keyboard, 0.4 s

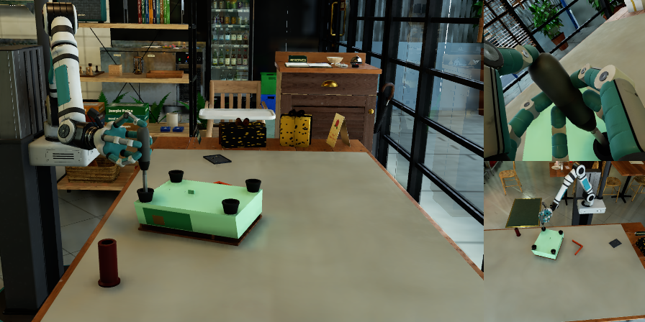R -256 333 1340, 87 0 -50, -3 100 -6, 57, tips 0 -55 145, 20 -5 146, 19 20 144, -21 17 143, -20 -6 145. Base. Camera 573, 0 27 96, 100 -2 0

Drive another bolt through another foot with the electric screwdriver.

> r35 w1 x15 middle -1 -1 -1
